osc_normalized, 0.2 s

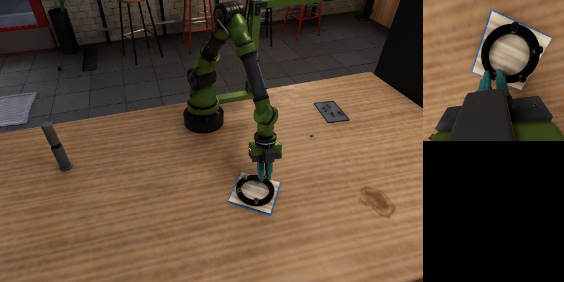R 397 108 36, 22 -2 -97, -9 -100 0, 15. Camera 1023 -227 782, -74 19 -65, 26 96 -2

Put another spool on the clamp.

[0.000, 0.000, 0.000, 0.000, 0.000, 0.000, 0.45]
